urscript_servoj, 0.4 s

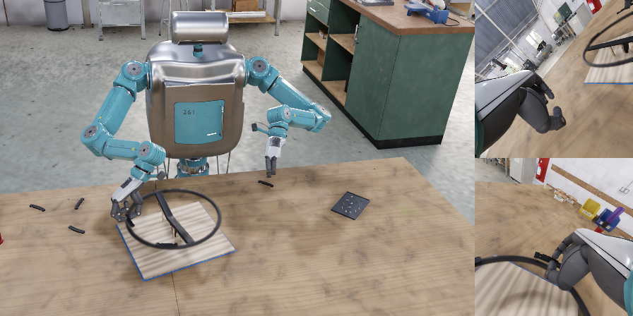R joints 67 33 -53 89 19 -107 115, 629 -309 116, 29 6 -95, 20 -98 0, 0, tips 18 36 106, 19 58 107, 6 45 63. L joints 57 47 -44 124 38 -72 39, 547 169 173, 24 -9 -97, -91 33 -26, 11, tips 18 -28 107, 17 -66 108, 6 -44 74. Torso joints 234. Base. Camera 1862 -316 1093, -82 23 -52, 24 97 5
servoj([1.1769, 0.5806, -0.9165, 1.5459, 0.3369, -1.8690, 2.0016]) # right
rq_move(255) # right
set_thumb([0.018, 0.036, 0.106]) # right
set_index([0.019, 0.058, 0.107]) # right
set_middle([0.006, 0.045, 0.063]) # right
servoj([0.9940, 0.8256, -0.7732, 2.1602, 0.6664, -1.2618, 0.6821]) # left
rq_move(225) # left
set_thumb([0.018, -0.028, 0.107]) # left
set_index([0.017, -0.066, 0.108]) # left
set_middle([0.006, -0.044, 0.074]) # left
set_torso([0.234])
set_base([0.000, 0.000, 0.0000])

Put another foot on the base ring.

servoj([1.1756, 0.5792, -0.9249, 1.5410, 0.3317, -1.8643, 1.9937]) # right
rq_move(254) # right
set_thumb([0.019, 0.041, 0.103]) # right
set_index([0.019, 0.053, 0.105]) # right
set_middle([0.007, 0.044, 0.063]) # right
set_thumb([0.018, -0.029, 0.107]) # left
set_index([0.017, -0.065, 0.108]) # left
set_middle([0.006, -0.044, 0.073]) # left
